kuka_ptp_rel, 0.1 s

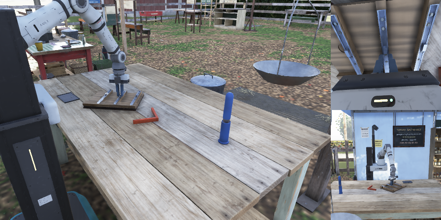R joints 73 59 88 -5 38 -25, 215 -548 52, -8 8 -99, -69 -72 0, 13. Torso joints 585. Base. Camera -992 23 578, 72 -54 -44, -61 -80 0

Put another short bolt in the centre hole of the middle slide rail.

PTP_REL {A1 -0.29, A2 -0.56, A3 0.01, A4 0.12, A5 1.15, A6 0.63}
